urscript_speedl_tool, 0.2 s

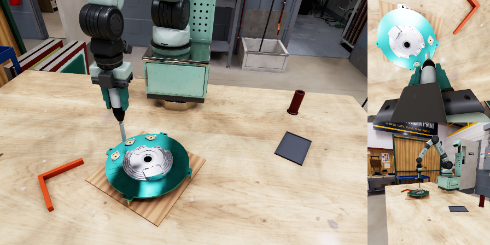R -177 382 555, 1 100 1, -99 1 13, 35. Camera 600, 2 62 78, 100 -3 0

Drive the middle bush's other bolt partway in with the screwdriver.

speedl(in_tool([0.009, 0.006, 0.003, 0.00, 0.00, 0.00]), a=5)
rq_move(255)
